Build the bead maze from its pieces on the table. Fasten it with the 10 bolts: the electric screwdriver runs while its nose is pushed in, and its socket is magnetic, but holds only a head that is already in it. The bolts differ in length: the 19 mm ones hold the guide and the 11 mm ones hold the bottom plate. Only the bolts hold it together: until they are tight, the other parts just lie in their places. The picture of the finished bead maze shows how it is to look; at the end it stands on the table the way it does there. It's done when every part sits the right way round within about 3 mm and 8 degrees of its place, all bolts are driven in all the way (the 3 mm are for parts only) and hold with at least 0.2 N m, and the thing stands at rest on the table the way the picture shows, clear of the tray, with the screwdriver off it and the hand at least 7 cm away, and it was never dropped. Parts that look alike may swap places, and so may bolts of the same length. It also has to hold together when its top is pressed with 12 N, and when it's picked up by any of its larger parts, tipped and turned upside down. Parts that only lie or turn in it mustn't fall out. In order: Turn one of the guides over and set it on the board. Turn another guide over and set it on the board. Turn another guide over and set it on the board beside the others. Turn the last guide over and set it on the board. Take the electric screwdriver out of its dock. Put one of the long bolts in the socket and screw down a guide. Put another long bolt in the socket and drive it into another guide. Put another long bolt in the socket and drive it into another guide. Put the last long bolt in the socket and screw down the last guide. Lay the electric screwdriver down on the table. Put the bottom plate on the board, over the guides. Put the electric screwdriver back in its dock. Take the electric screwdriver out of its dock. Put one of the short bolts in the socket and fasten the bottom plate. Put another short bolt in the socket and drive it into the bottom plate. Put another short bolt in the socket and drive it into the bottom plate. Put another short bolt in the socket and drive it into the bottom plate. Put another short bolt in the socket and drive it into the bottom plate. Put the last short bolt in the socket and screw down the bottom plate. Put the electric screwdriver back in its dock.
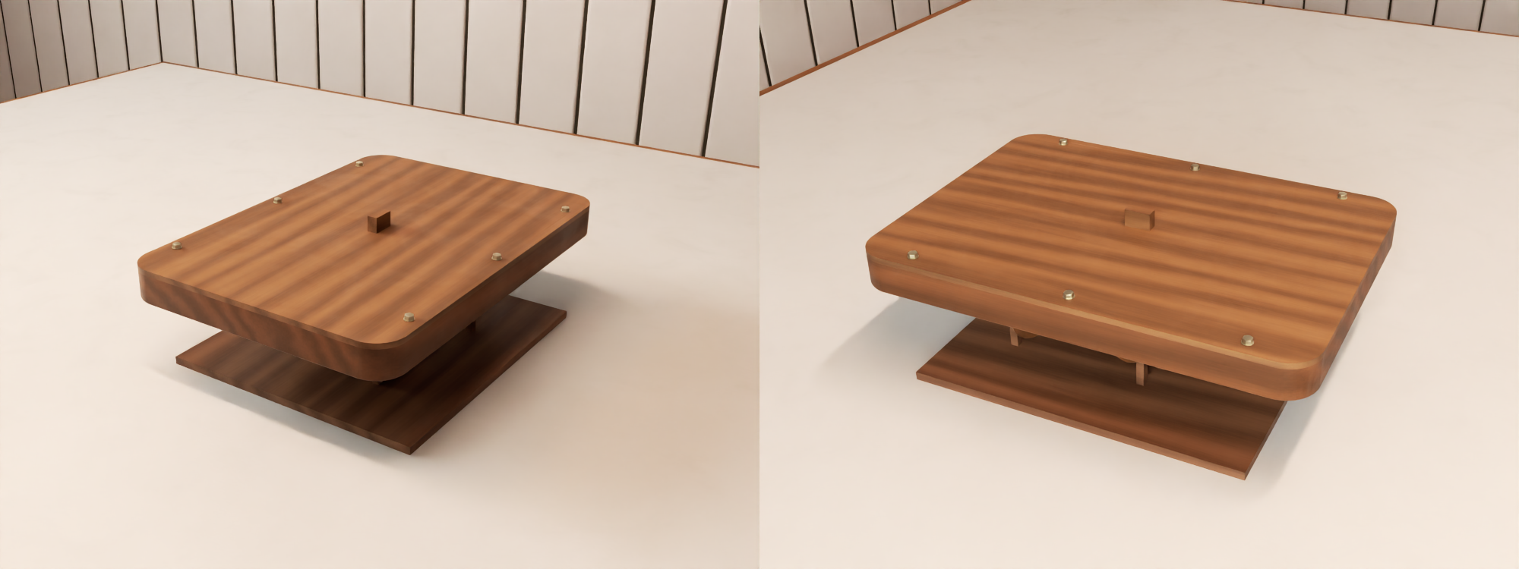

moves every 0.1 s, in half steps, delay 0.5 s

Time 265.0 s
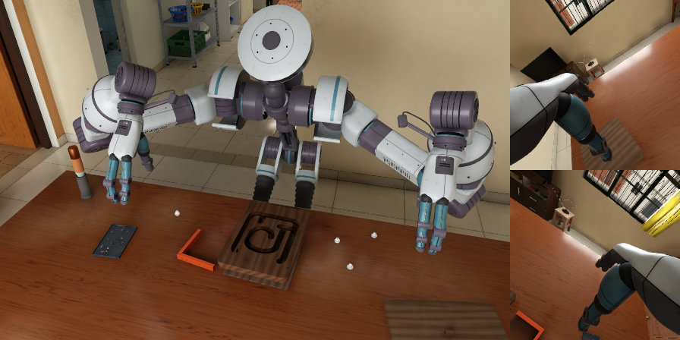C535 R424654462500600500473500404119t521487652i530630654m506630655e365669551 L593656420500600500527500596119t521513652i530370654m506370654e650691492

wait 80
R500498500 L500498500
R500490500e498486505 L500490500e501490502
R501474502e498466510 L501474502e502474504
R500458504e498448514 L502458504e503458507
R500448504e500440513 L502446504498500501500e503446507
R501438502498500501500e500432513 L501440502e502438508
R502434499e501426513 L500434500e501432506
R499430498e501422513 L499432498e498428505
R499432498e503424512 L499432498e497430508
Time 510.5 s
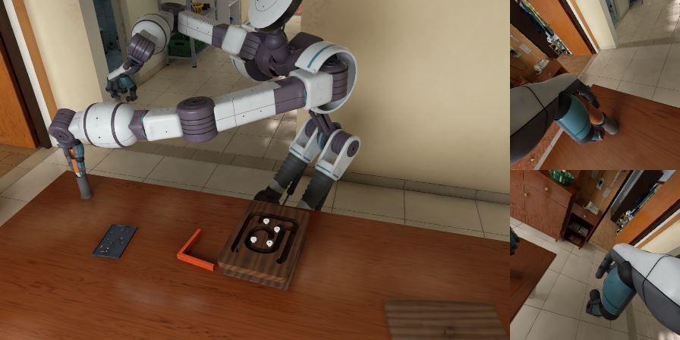C535 R366676633500600500408500540016t524533633i526584635m509554592e405621737 L335712566503600496562495422042t522475653i533412655m509412654e457645527

Lt499495500i500499500
Lt500495500i500499500
Lt500495500
Lt501500500i500501500m500501500
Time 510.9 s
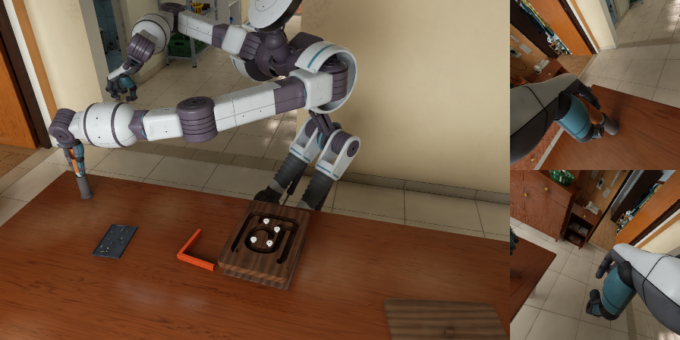C535 R366676634500600500408500540016t524533633i526584635m509554592e405621737 L335712566502600496562496422033t522470653i534418655m509417655e457645527

Lt501492498i499506499m500506498
Lt502481494i499511497m500510496
Lt502473491i498514496m499514495
hold
Lt502474491
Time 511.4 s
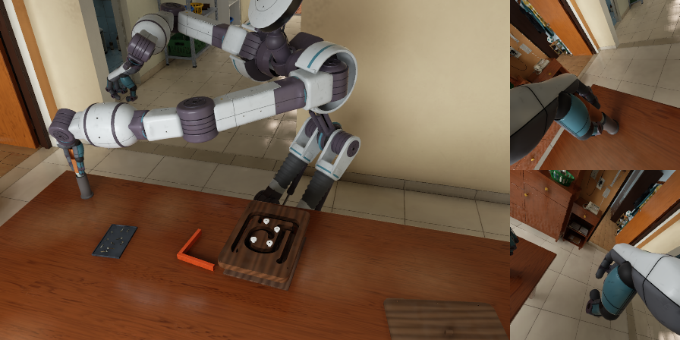C535 R366676633500600500408500540016t524533633i526584635m509554592e405621737 L335712566503600496562495422027t522464653i534417655m509416654e457645527

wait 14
Lt502474491
hold
hold
hold
hold
Lt501474491
hold
hold
hold
hold
hold
hold
hold
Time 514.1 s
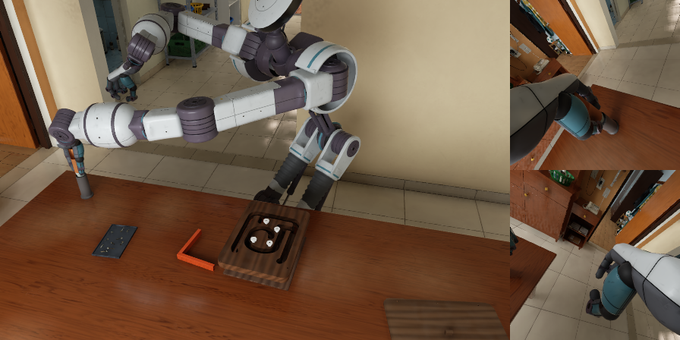C535 R366676633500600500408500540016t524533633i526584635m509554592e405621737 L335713566503600496562495422025t521463653i533418654m508417654e457645527

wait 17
L498500499
L499496497
L501490498
L500478500
L500462500
L500446500
L500436500m500513495
L500428500
L500426500
L501422498
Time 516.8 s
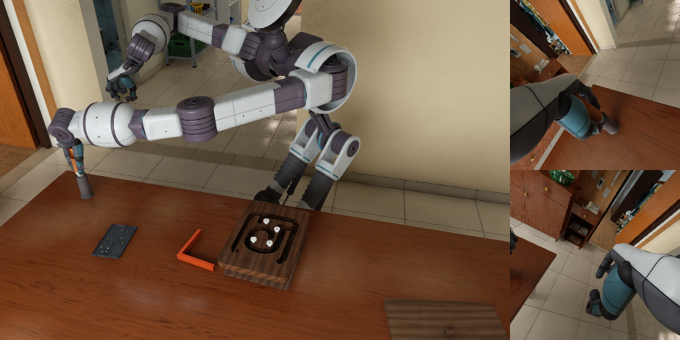C535 R366677633500600500408500540016t524533633i526584635m509554592e405621737 L335711566503600496562495422025t520463653i533418654m508417654e457644527

L502424501
L500422500
L500426500
L500432500
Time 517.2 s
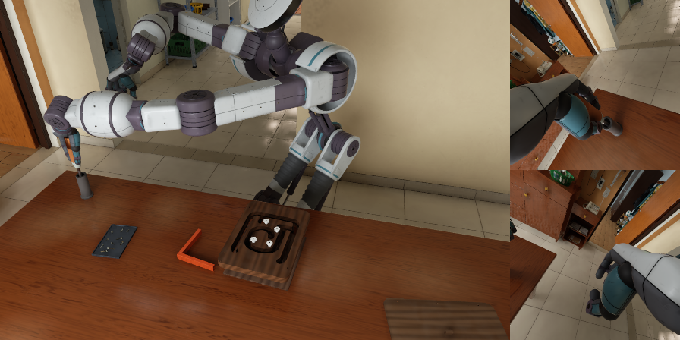C535 R366676633500600500408500540016t524533633i526584635m509554592e405621737 L335699566502600496562495422025t520463653i533418654m508417654e457638526

L502444501
L502458501
L502474501
hold
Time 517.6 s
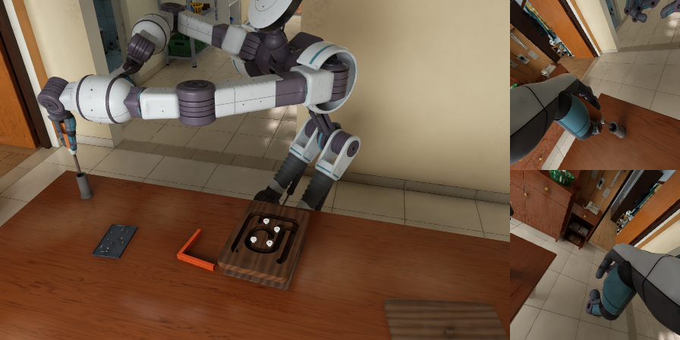C535 R366676633500600500408500540016t524533633i526584635m509554592e405621737 L335684566502600496562495422025t520463653i533418654m508417654e457629526

hold
hold
hold
L500496500t503474491
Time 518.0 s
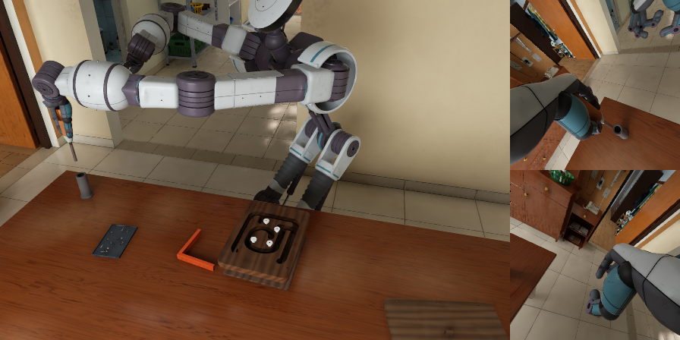C535 R366676633500600500408500540016t524533633i526584635m509554592e405621737 L335673565502600496562495422025t520463653i533418654m508417654e457624527

B500500504
B500500514
B500500528
B500500542
B500500553
B500500563
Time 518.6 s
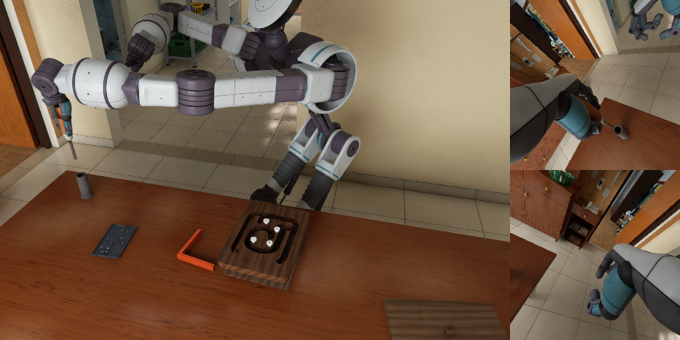C535 R366676633500600500408500540016t524533633i526584635m509554592e405621737 L335672565503600496562495422025t520463653i533418654m508417654e457623527

B500500571
B500500577
B500500580
B500500581
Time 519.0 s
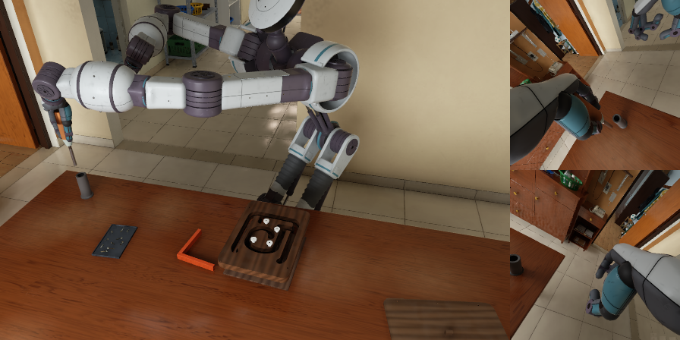C535 R367677621500600499406500533016t524533633i526584635m509554592e399621727 L340671552503600496567495426025t520463653i533418654m508417654e465623522

B500500580
Lt504474491 B500500576
B500500569
B500500560
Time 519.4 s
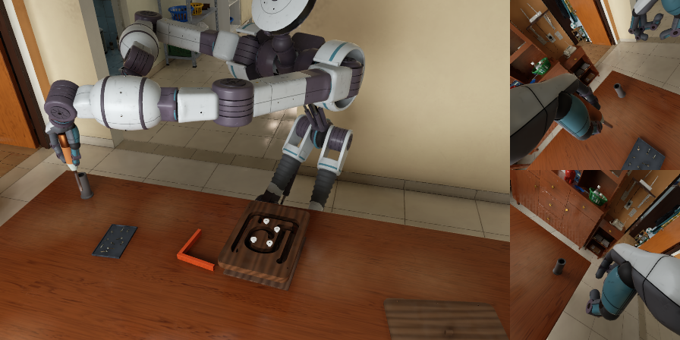C535 R373677586500600500401500514016t524533633i526584635m509554592e384621696 L361671512504600497580495441025t520463653i533418654m508417654e489623507

B500500550
B500500538
B500500525
B500500512
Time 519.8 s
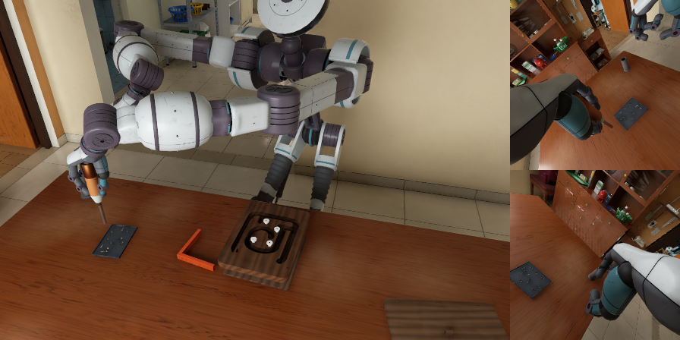C535 R389677548500600500400500492016t524533633i526584635m509554592e374621658 L394672473504600498592496460025t520463653i533418654m508417654e519623497

hold
hold
hold
hold
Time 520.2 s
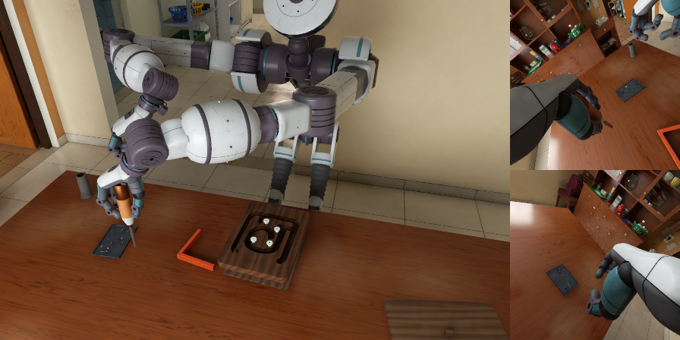C535 R404676525500600500403500477016t524533633i526584635m509554592e373621631 L420671452504600499597496474025t521463653i533418654m508417654e540623494

hold
hold
hold
hold
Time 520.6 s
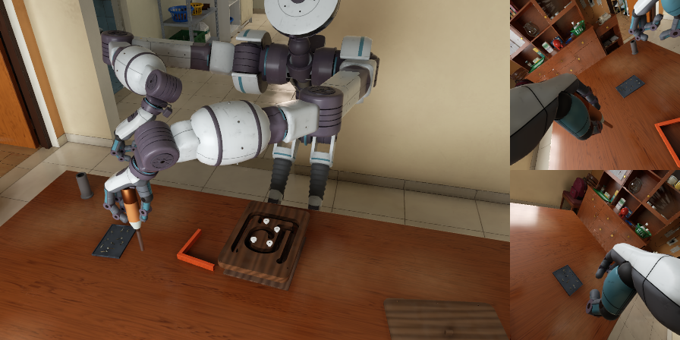C535 R406676522500600500403500475016t524533633i526584635m509554592e373621628 L423671450504600499597496476025t521463653i533418654m508417654e543623494

hold
hold
hold
hold
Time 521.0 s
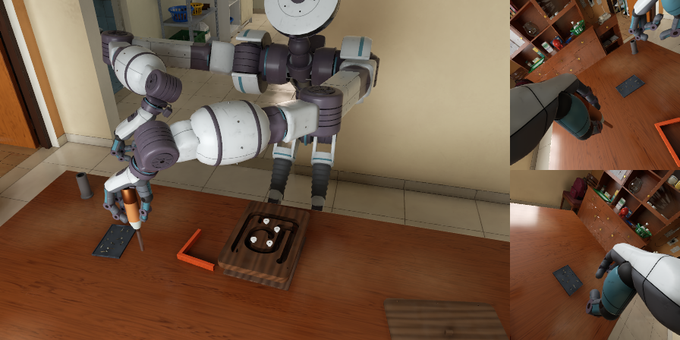C535 R406676522500600500403500475016t524533633i526584635m509554592e373621628 L423671449504600499597495476025t521463653i533418654m508417654e543623494

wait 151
R500502500499502498500t500503500i500498500 L503496501
R497506495498510496500t500505500i500494500 L509494505500502500500
R495516489497522493500i501491500 L520490510500504500500
R494528478495540485500i501495500 L533486518500508500500
R491540471493554481500i501495500 L547482520500512500500
R488546466493566479500t500501500 L559476528500516500500
R488550466493572481500t500502500i500498500e506494442 L571470533503518501500
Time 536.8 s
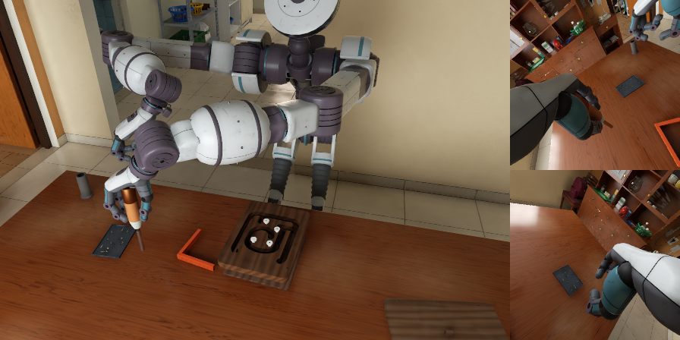C535 R406677522501600499403501476014t524534633i526583635m509554592e373621628 L424671449504600499597495476025t521463653i533418654m508417654e543623494

R491552467496574482500t500504500 L581464542503520501500
R495552465497574484500t500500499i500499500 L588460547502522499500
R496554467498574486500t500502499i500497499m500500499e511506438 L587464554502524499500
R496552467499574489500t500502499m500499496 L578462558502524499500
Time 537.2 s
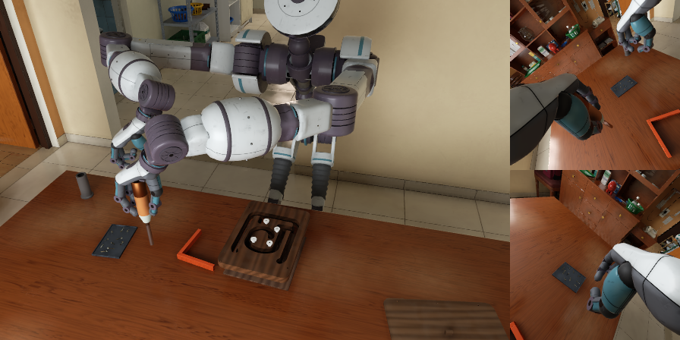C535 R405683517511599494401511506007t524538634i527575635m509554592e373621622 L431669453504600497595495470025t521463653i533418654m508417654e551621491

R496552469505576491500i500497499 L566462566502524499500
R500556471507576492500t500502501i500502501m500500499 L557466575504522498500
R499554470508576494500m500500503e518514434 L545464583504522498500
R500556471512574497500 L535464590501522497500
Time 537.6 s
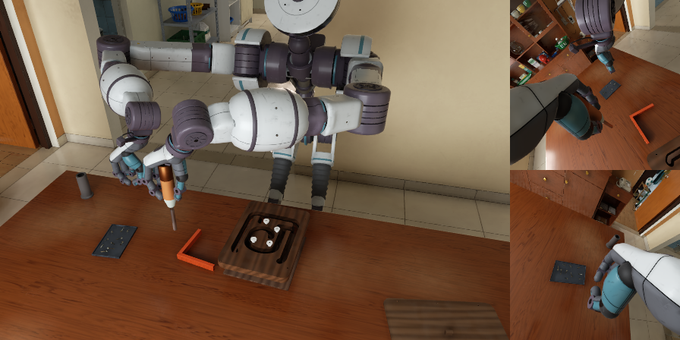C535 R403694509517597483419524554004t524540633i527574635m509554592e375621610 L447662462504600496590495457025t521463653i533418654m508417654e569618486

R502554471516574497500m500501503 L526464598501522497500
R504554471519572498500 L519464602502522499500
R505556473522572499500e527530435 L516468601502520499500
R506558475522568501500 L514472597504518498500
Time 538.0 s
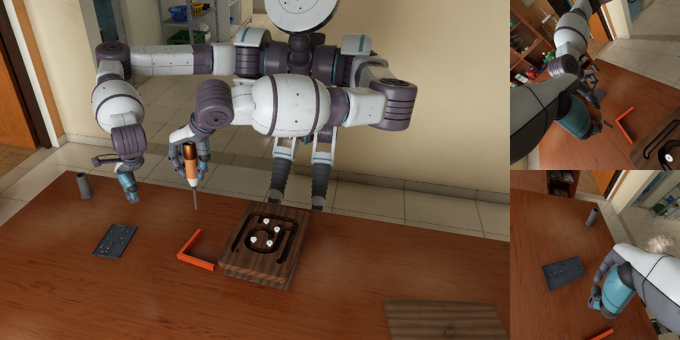C535 R403705503512597477461526588000t524542633i527572635m509554589e378624597 L460655476503600496582496443025t521463653i533418654m508417654e584614485

R505556478521558501500 L513476593504516498500
R506552484518544500500 L508478584502514499500
R505548491511528499500 L506488574502512499500
R501542497504514500500 L504492560502508499500
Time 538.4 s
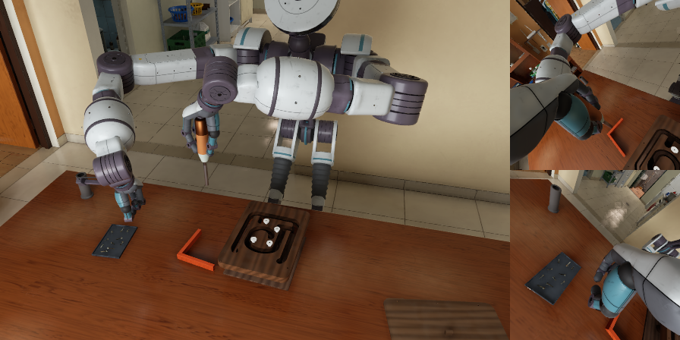C535 R403716497503599485511514598001t524543634i527574636m509554593e382629583 L465648495502600495572495431025t521463653i533418654m508417654e589611485

R500530500 L501498544
R500520500 L499500531501502502500
L500502520
L501500511
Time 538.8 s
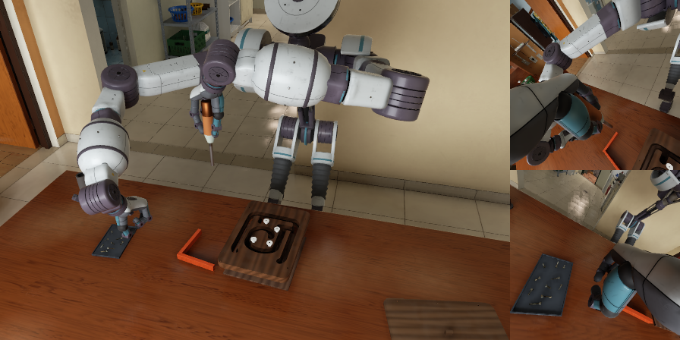C535 R404728494500600500548501588001t524543634i527574636m509554593e388636571 L468644513503600495564495424025t521463653i533418654m508417654e590608486

L500498504502500499500
hold
hold
hold
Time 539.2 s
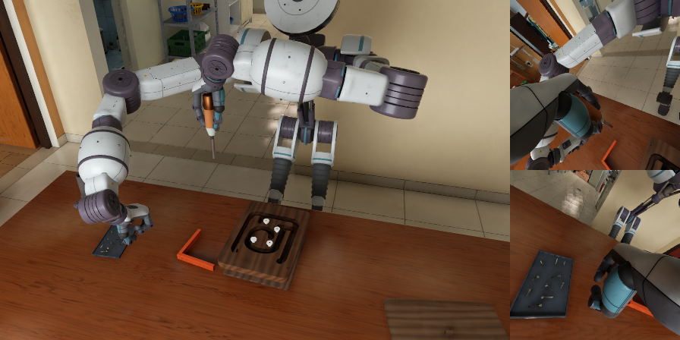C535 R404734493500600501551500586001t524543634i527574636m509554593e389640569 L468644522502600495562495422024t521463653i533418654m508417654e589607486

Lt502475491
R501500502 L500498500
hold
hold
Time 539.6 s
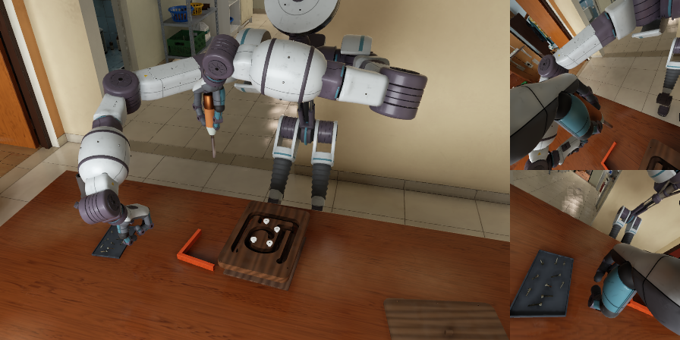C535 R404734493500600500551500586001t524543634i527574636m509554593e389640569 L468644523502600496562495422024t521463653i533418654m508417654e588607486

hold
hold
hold
hold
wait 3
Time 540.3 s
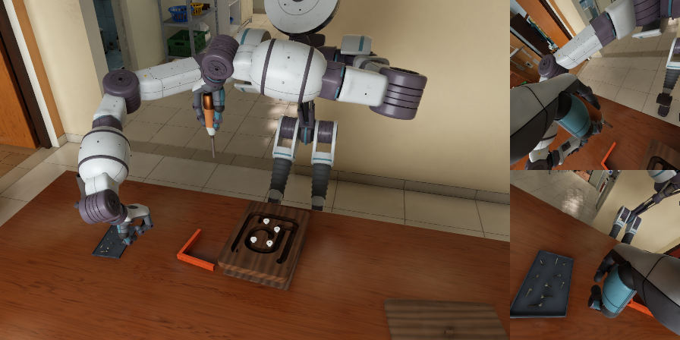C535 R404734493500600500551500586001t524543634i527574636m509554593e389640569 L468644523502600496562495422025t521463653i533418654m508417654e588608486

hold
hold
hold
hold
hold
hold
hold
hold
hold
hold
hold
hold
hold
hold
hold
Lt503475492
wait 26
R493502503500494500500t500501500i500499500
R473510517499476498500
R455518527499460498500 Lt503474491
R446524536500452500500
R455520532501458502500
R474510519501476502500
hold
hold
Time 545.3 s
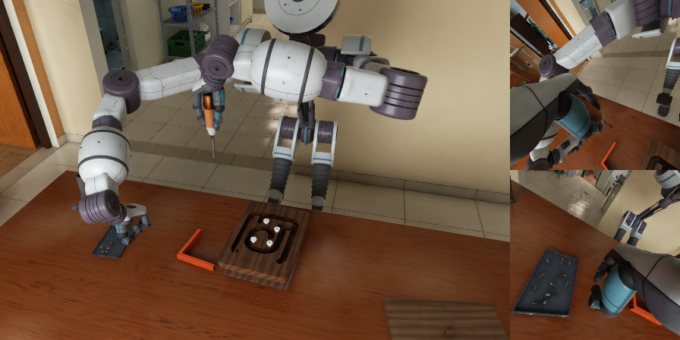C535 R401735495500600500541500591000t524543634i527573636m509554593e389640570 L468644522502600496562495422025t521463653i533418654m508417654e588607486

hold
hold
R500500500
hold
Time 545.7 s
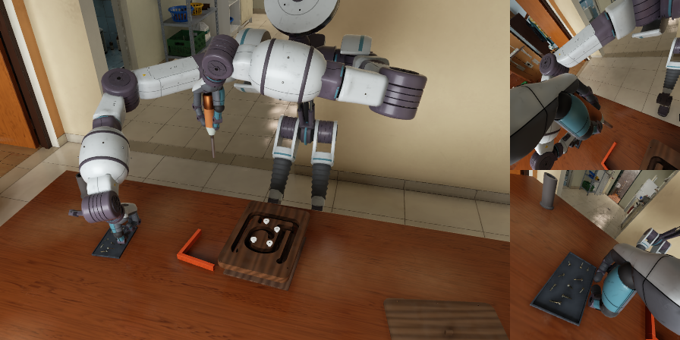C535 R393738501501600500519500598000t524544634i527573636m509554593e387640573 L468644523502600496562495422024t521463653i533418654m508417654e588608486

hold
hold
hold
hold
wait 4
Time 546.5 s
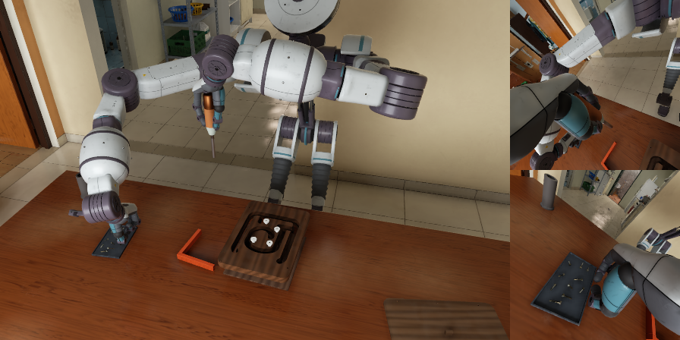C535 R393738500500600500519500598000t524544634i527573636m509554593e387640573 L468644523502600496562495422024t521463653i533418654m508417654e588607486

hold
R496502502
R491504504
R482508508
R470512512
R467518513
R470520512
R477520508
R488518503
R496514502
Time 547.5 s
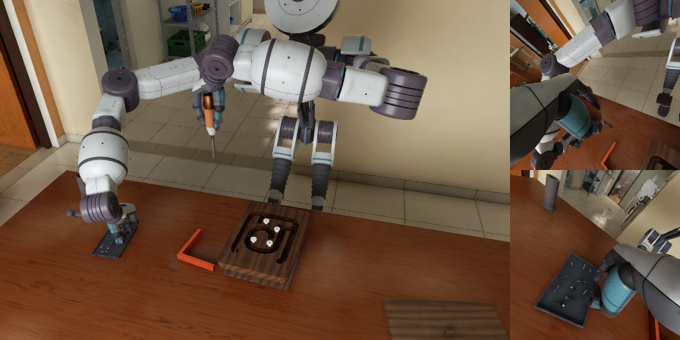C535 R391739501500600500519500598000t524544634i527573636m509554593e387641574 L468644523502600496562495422024t521463653i533418654m508417654e588607486

R500508500
R500504500
Re501494497
hold
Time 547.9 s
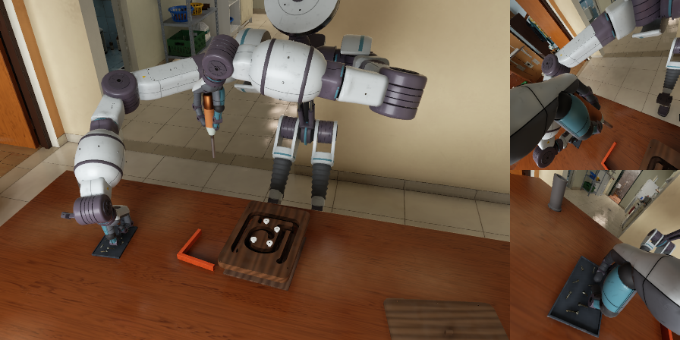C535 R385743504500600500519500598000t524544634i527573636m509554593e386643575 L468644523502600496562495422024t521463653i533418654m508417654e588607486

hold
hold
hold
Ri499501500
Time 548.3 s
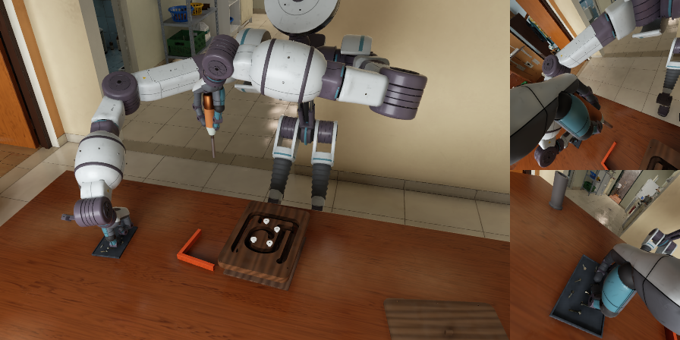C535 R385745504500600500519500598000t524544634i527573635m509554593e386644575 L468644523502600496562495422024t521463653i533418654m508417654e588607486

R501502502
hold
R500502500
hold
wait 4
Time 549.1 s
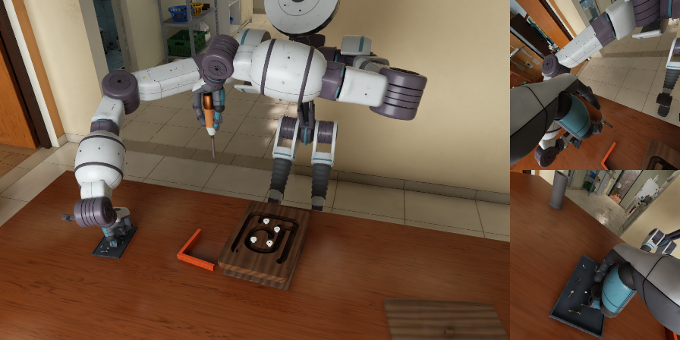C535 R385745504500600500519500598000t524544634i527573635m509554593e386643575 L468644523502600496562495422024t521463653i533418654m508417654e588608486

Rt500500499i500501501
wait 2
Ri499500501
hold
Rt500502499i500498499m500500498
Rt501504498i501496498m500499496
Rt501505498i501495498
Rm500500496
Rt500503500m500500496
Rt500502500i500498500m500500496
Rt500502500m500500496
Rt500502500i500498500m500500496
Rt500503499i500498499m500500496
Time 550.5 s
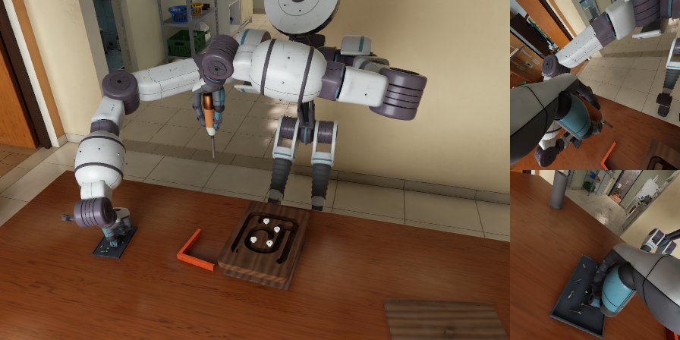C535 R385745504500600500519500598000t525548631i528569633m509554589e386643574 L468644523502600496562495422024t521463653i533418654m508417654e588608486

Rm500500496
Rt500503499i500497499m500501497
hold
Rm500502498
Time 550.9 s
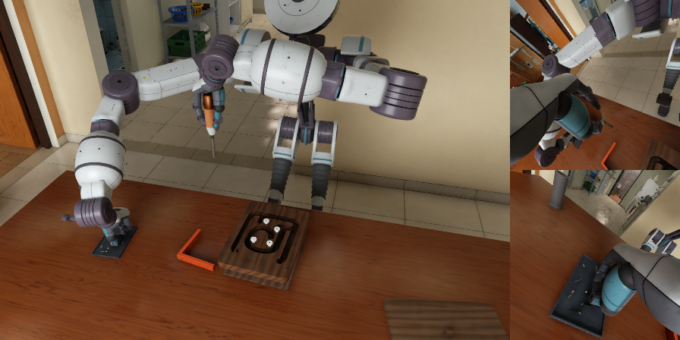C535 R385745504500600500519500598000t525549631i528567634m509554584e386643574 L468644523502600496562495422024t521463653i533418654m508417654e588608486

Rm500501499
Rt500504499
hold
hold
